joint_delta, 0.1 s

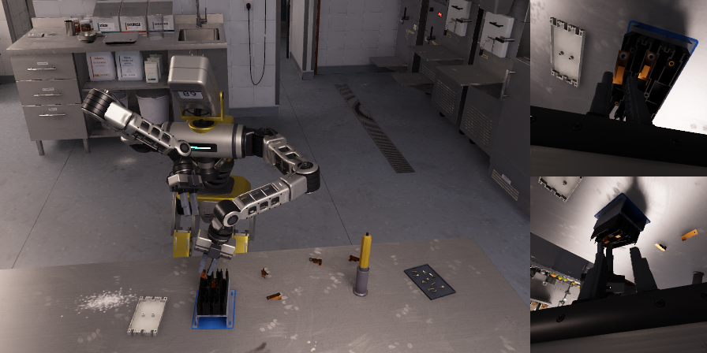R joints 136 13 -114 140 -116 59 -106, 339 10 979, 62 27 -73, -74 49 -45, 29. L joints 93 34 -96 87 -78 68 -123, 513 86 893, 7 -33 -94, -10 94 -34, 17. Torso joints 346. Base. Camera 1653 369 1864, -87 -8 -49, -9 100 0

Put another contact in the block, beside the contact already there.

R500500500499500500500500 L493501498502496494501493 B500500500
